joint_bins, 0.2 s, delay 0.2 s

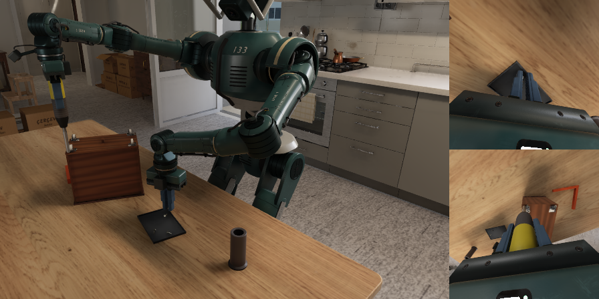R joints 104 22 -94 52 -80 99 43, 600 -189 338, 0 0 -100, -21 -98 0, 37. L joints 67 23 -95 95 -113 78 101, 411 56 30, 0 1 -100, -43 90 1, 8. Torso joints 409. Base. Camera 881 823 577, -62 -68 -38, -74 67 1

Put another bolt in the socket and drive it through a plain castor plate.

129 128 128 128 128 129 128 2 129 129 129 122 130 127 122 21 128 128 128 128
